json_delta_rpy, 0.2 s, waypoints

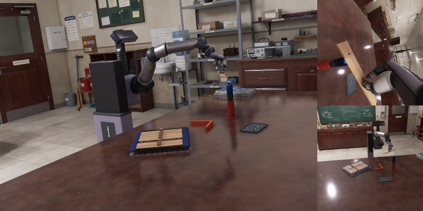R 85 -723 288, -28 -20 -94, 52 -86 3, 0, tips 13 30 104, 14 46 105, 5 38 53, -9 36 47. Base. Camera -1614 -1618 526, 76 62 -20, 61 -79 -11

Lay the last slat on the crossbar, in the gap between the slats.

{"arm": {"position": {"x": -11.9, "y": -9.2, "z": 5.0}, "rotation": {"roll": 0.0, "pitch": -0.4, "yaw": -0.2}, "thumb": {"thumb_x": 1.5, "thumb_y": 10.2, "thumb_z": -3.0}, "index": {"index_x": 0.8, "index_y": -10.0, "index_z": -3.5}, "middle": {"middle_x": 0.0, "middle_y": 0.0, "middle_z": -0.1}, "ring": {"ring_x": 0.0, "ring_y": 0.0, "ring_z": -0.1}}, "base": {"forward": -0.7, "left": 0.1, "turn_left": 0.0}}
